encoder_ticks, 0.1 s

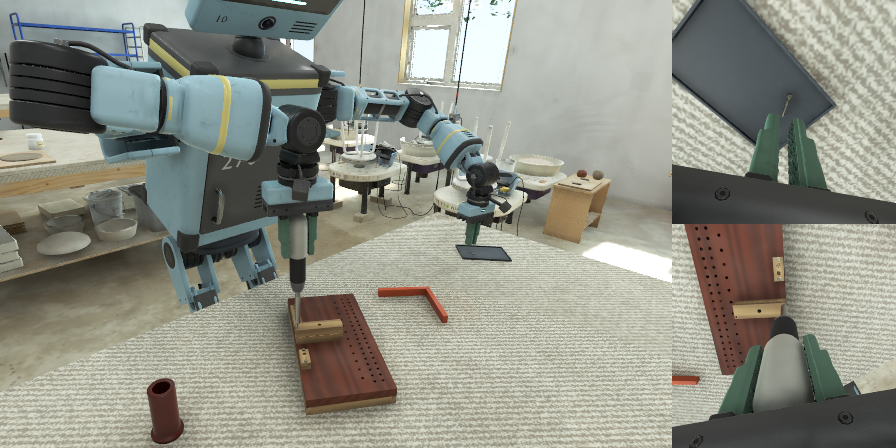R joints 125 37 -106 119 -83 79 103, 408 -137 995, 0 0 -100, -40 -91 0, 35. L joints 107 77 -119 85 -88 58 -7, 406 566 805, 0 0 -100, -25 -97 1, 9. Torso joints 457. Base. Camera 907 -564 1303, -64 67 -37, 71 70 4
3475,2468,845,3398,1109,2942,3223,35,3269,2927,693,3019,1049,2708,1969,9,457,0,0,2048

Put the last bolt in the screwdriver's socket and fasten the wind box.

3467,2466,841,3399,1101,2937,3226,1,3236,2897,691,2983,1065,2674,1922,10,457,0,0,2048
